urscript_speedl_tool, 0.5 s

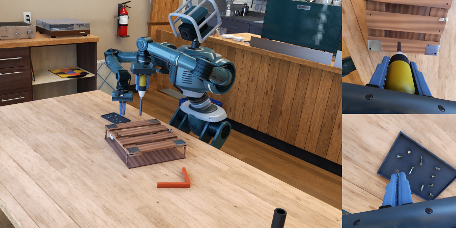R -207 760 1931, 3 100 -4, -100 2 -2, 2. L -94 533 1703, -1 100 0, -94 -1 -35, 35. Base. Camera 803, 3 36 93, 100 -8 0

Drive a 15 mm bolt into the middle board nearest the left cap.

speedl(in_tool([0.109, -0.020, -0.032, 0.59, 0.94, -0.55]), a=5) # right
rq_move(255) # right
speedl(in_tool([-0.009, 0.005, 0.000, 0.00, 0.00, 0.00]), a=5) # left
rq_move(255) # left
set_base([0.000, 0.000, 0.000])
